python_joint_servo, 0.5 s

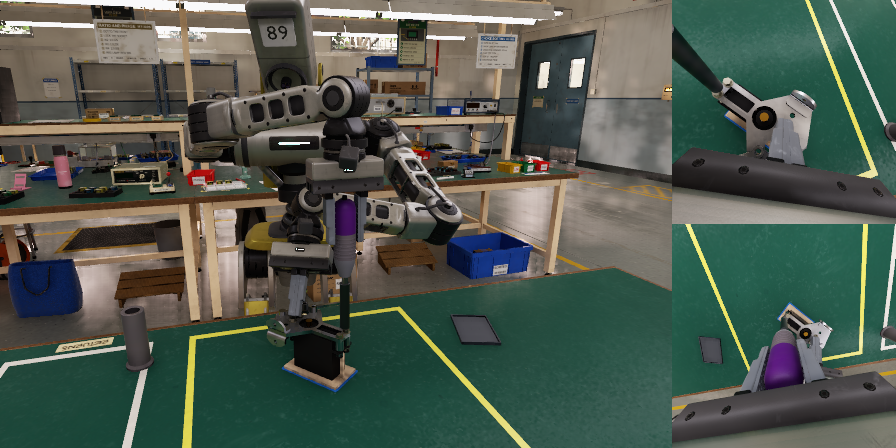R joints 101 -10 -87 43 -83 98 44, 517 69 1025, 0 0 -100, 18 -98 0, 36. L joints 57 19 -75 112 -152 89 65, 453 -13 865, 57 -17 -81, -28 -96 0, 0. Torso joints 376. Base. Camera 1174 -16 1234, -95 10 -28, 11 99 -1
right.servo_j([1.768, -0.180, -1.522, 0.745, -1.448, 1.716, 0.762])
right.gripper.move(0.036)
left.servo_j([0.988, 0.334, -1.307, 1.949, -2.654, 1.545, 1.135])
left.gripper.move(0.000)
torso.move(0.376)
base.move(0.000, 0.000, 0.000)

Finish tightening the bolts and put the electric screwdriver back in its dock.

right.servo_j([1.764, -0.193, -1.530, 0.666, -1.456, 1.717, 0.694])
right.gripper.move(0.026)
left.servo_j([0.982, 0.334, -1.313, 1.934, -2.649, 1.542, 1.132])
